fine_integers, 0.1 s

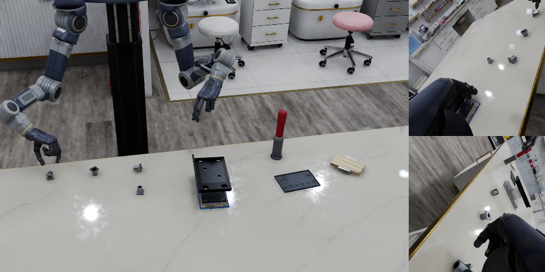R 494 -333 60, 36 4 -93, -4 100 2, 23, tips 15 21 125, 16 73 126, 6 43 74, -10 40 66, -21 39 60. L 423 268 162, 13 -11 -98, -75 63 -17, 96, tips 15 12 123, 24 -106 124, 6 -106 125, -10 -40 66, -21 -39 60. Base. Camera 1972 -73 1149, -80 18 -57, 21 98 2
49405,-33268,5994,-443,27751,431,2277,1503,2057,12457,1550,7330,12565,604,4338,7417,-988,4005,6604,-2099,3924,5974,42277,26774,16186,-12924,27713,-2444,9600,1533,1203,12309,2351,-10600,12419,621,-10610,12529,-993,-4003,6588,-2100,-3889,5957,0,0,0

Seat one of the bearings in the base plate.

49415,-33582,5784,-629,27572,202,2245,1506,2076,12465,1530,7347,12566,602,4345,7368,-996,4019,6576,-2149,3931,5905,42290,26782,16175,-12926,27714,-2442,9600,1540,1206,12324,2319,-10530,12387,627,-10607,12521,-994,-3995,6586,-2159,-3889,5966,-4,12,0
